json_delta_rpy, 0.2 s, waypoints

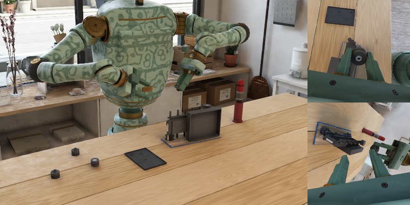R 426 -182 226, 0 87 -49, -54 42 74, 44. L 441 -29 221, 0 -61 -80, -99 12 -8, 29. Base. Camera 1655 -979 680, -78 53 -32, 56 83 1

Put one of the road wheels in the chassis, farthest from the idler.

{"right": {"position": {"x": 27.3, "y": -138.8, "z": -70.0}, "rotation": {"roll": -38.6, "pitch": -11.6, "yaw": 27.1}, "grip": 0.42}, "left": {"position": {"x": 18.2, "y": -19.5, "z": -54.0}, "rotation": {"roll": 36.5, "pitch": -0.5, "yaw": 0.2}, "grip": 0.00}, "base": {"forward": -0.2, "left": -0.1, "turn_left": 0.0}}
